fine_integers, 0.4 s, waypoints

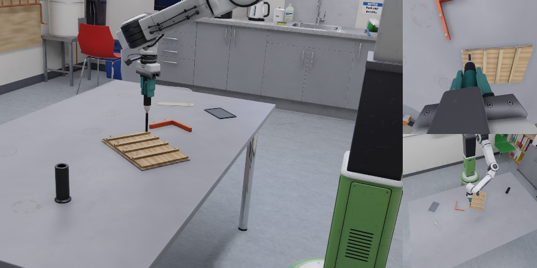R 775 -314 190, -1 0 -100, -89 45 0, 31. Base. Camera -12 1332 682, 30 -89 -34, -94 -34 7
77535,-31367,18963,16433,-26674,-3,3065,0,0,0

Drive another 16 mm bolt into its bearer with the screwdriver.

77579,-31278,19176,16401,-26664,39,0,-27,-37,0
